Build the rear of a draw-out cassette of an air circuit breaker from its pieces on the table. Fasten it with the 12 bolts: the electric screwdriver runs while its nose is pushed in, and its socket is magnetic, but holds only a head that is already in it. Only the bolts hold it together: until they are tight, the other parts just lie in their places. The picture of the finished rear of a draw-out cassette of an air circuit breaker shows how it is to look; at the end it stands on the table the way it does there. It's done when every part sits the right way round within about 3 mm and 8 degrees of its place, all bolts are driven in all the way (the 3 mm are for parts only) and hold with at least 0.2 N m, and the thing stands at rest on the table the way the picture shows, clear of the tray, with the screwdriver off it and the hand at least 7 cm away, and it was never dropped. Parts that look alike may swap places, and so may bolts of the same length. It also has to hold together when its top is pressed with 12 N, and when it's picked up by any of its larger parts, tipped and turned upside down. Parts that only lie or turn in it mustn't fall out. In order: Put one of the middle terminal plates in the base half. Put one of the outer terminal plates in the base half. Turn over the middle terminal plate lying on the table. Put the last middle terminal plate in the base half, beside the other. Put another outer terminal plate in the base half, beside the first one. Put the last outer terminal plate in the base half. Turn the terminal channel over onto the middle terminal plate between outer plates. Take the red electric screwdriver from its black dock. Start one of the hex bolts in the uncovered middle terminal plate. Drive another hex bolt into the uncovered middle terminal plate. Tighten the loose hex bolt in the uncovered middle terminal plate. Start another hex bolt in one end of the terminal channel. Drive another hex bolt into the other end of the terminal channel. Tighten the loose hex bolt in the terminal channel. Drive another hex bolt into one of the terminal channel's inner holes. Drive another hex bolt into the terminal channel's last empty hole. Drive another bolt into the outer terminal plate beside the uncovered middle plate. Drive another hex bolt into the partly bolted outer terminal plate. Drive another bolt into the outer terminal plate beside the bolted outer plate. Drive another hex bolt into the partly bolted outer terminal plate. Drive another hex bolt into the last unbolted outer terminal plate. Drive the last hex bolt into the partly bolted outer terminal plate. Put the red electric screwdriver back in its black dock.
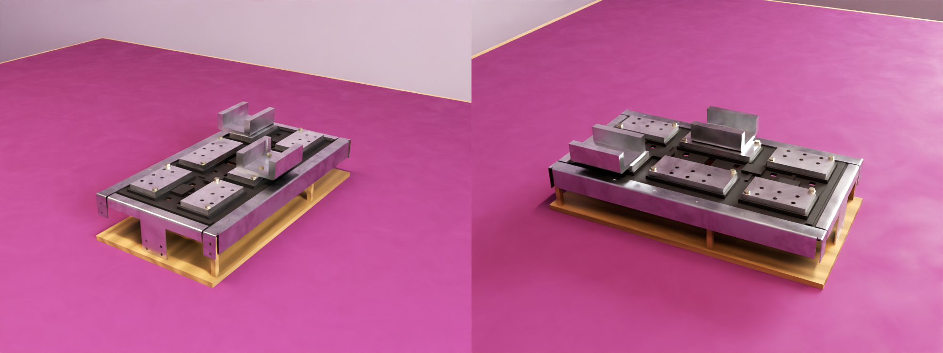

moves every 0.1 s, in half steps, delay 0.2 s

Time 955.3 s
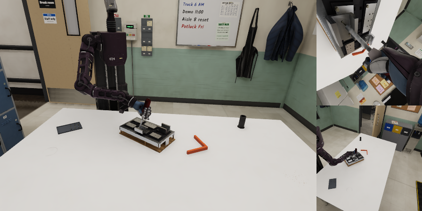C524 R489629486554521418573537557000t531555586i516529561m505528561r493524558l483523557e387600528

R478492503500500475500
R480496503499500480500
R484498502501500485500t498504497
R490500502500500492500
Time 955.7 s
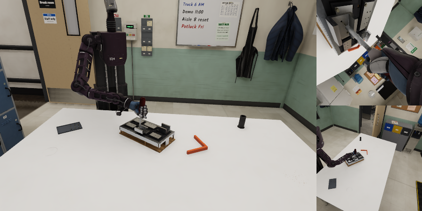C524 R484627486557512418578525558000t531555586i516529561m505528561r493524558l482523557e380602531

R495502503499500496500
R497502503r498512489l499511480
R499502502500500500500
hold
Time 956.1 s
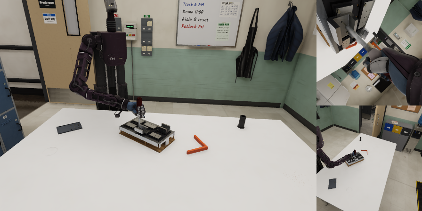C524 R482626486557507418580518558000t531555585i516529561m505528561r493524558l482523557e378603532

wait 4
R500502500t498503499
Rm501509486
R502502500
Rr498513490
